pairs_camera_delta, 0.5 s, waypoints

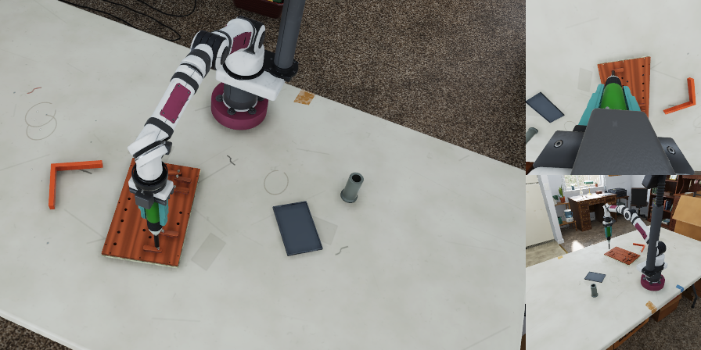R -239 91 1205, -11 57 82, -93 -35 11, 34. Camera 1255, 11 -57 -82

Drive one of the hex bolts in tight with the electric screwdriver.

position x=+0 y=+1 z=+8 grip=-34
